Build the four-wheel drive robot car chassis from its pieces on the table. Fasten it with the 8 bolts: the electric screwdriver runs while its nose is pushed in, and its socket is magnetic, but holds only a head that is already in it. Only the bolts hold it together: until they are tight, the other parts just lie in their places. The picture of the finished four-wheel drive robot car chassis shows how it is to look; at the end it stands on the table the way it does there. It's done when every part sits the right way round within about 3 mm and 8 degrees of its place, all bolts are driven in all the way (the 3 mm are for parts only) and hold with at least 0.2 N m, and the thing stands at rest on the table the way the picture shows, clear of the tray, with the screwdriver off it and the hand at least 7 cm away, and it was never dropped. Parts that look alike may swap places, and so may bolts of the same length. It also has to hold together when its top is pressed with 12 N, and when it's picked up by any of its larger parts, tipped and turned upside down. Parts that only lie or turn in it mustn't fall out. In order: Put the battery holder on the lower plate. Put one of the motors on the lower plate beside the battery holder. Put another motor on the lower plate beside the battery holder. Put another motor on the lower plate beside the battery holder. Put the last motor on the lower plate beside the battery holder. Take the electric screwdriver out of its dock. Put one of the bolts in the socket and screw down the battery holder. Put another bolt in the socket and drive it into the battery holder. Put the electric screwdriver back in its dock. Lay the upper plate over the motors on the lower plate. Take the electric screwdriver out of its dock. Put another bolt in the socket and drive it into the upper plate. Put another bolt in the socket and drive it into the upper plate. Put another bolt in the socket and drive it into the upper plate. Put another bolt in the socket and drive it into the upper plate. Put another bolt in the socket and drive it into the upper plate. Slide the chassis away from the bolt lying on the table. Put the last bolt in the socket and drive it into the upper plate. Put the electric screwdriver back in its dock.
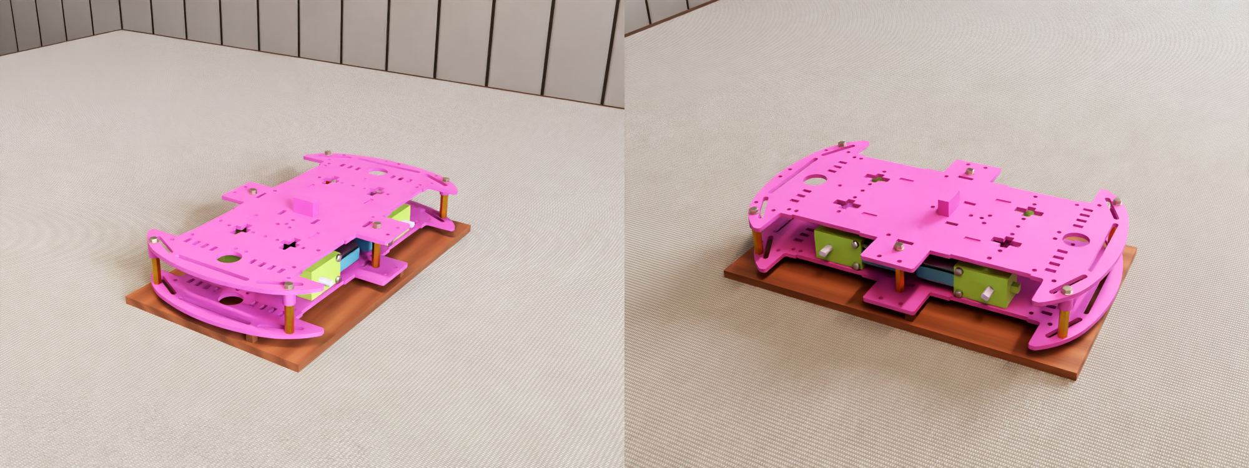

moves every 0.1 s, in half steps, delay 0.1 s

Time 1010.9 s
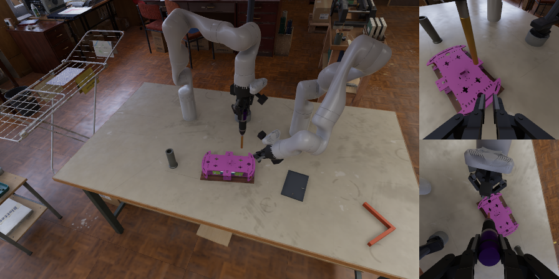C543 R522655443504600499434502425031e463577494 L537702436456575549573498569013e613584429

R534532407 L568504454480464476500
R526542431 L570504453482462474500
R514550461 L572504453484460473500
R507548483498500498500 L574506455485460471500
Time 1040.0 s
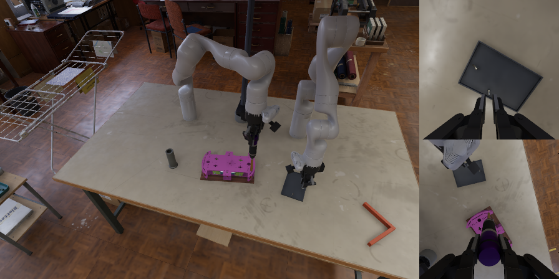C543 R530667422505600498434502425031e475593479 L583723406500600499495501600009e593573444

R500470500 L494526499
R500484500 L500526500
R498492500 L500524502500500500500
L500516500
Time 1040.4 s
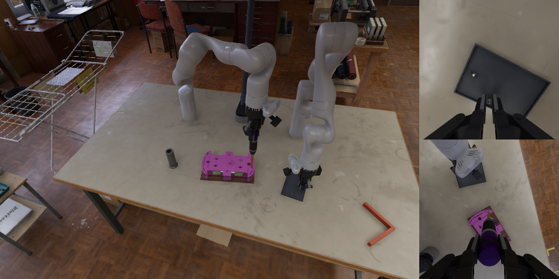C543 R530662422505600498434502425031e477593480 L582728406500600499498501600010e592576440

R500498500 L500508500
hold
L500500500
hold
L500500500500500500490
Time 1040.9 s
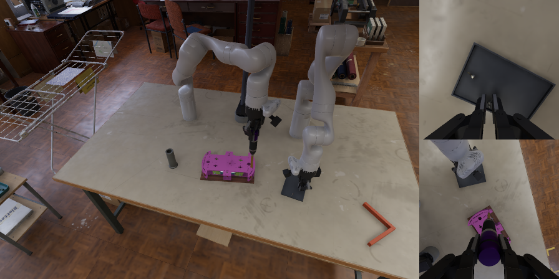C543 R530661422505600498434502425031e477593480 L582729406500600499498501600010e591578438

hold
hold
hold
hold
hold
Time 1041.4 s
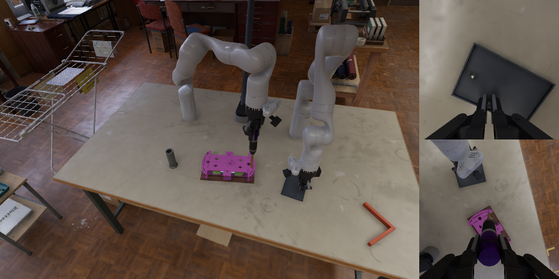C543 R530661422505600498434502425031e477593480 L582729406500600499498501600006e591578438

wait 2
L496498502
L486494505
L481494508
L479500508
L486506505
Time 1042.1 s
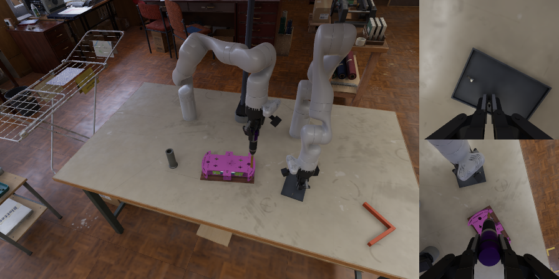C543 R530661422505600498434502425031e477593480 L579729407500600499498501600006e590577440

L492504503
L498500500500500500515
L500500500500500500505
hold
